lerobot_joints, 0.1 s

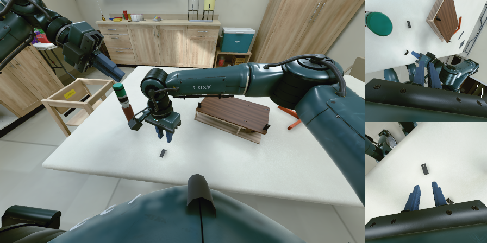R joints 98 -2 -96 89 -82 84 -67, 377 101 83, 0 0 -100, 40 92 0, 28. L joints 89 64 -62 95 -51 90 40, 438 233 280, 0 -71 -70, -1 -70 71, 9. Torso joints 267. Base. Head 6 45. Camera 110 9 437, 70 7 -71, 10 -99 0
{"right_j1.pos": 97.7, "right_j2.pos": -2.2, "right_j3.pos": -96.3, "right_j4.pos": 88.5, "right_j5.pos": -82.2, "right_j6.pos": 83.8, "right_j7.pos": -66.7, "right_grip.pos": 26, "left_j1.pos": 88.9, "left_j2.pos": 64.4, "left_j3.pos": -61.8, "left_j4.pos": 95.2, "left_j5.pos": -50.6, "left_j6.pos": 89.9, "left_j7.pos": 40.0, "left_grip.pos": 8, "t1.pos": 267.0, "forward.pos": 0.0, "left.pos": 0.0, "turn_left.pos": 0.0, "pan.pos": 6.0, "tilt.pos": 44.9}

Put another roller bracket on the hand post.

{"right_j1.pos": 96.3, "right_j2.pos": -3.9, "right_j3.pos": -97.3, "right_j4.pos": 88.9, "right_j5.pos": -83.7, "right_j6.pos": 82.6, "right_j7.pos": -70.1, "right_grip.pos": 26, "left_j1.pos": 89.0, "left_j2.pos": 64.4, "left_j3.pos": -61.8, "left_j4.pos": 95.1, "left_j5.pos": -50.5, "left_j6.pos": 89.9, "left_j7.pos": 40.1, "left_grip.pos": 9, "t1.pos": 267.0, "forward.pos": 0.0, "left.pos": 0.0, "turn_left.pos": 0.0, "pan.pos": 6.2, "tilt.pos": 45.1}
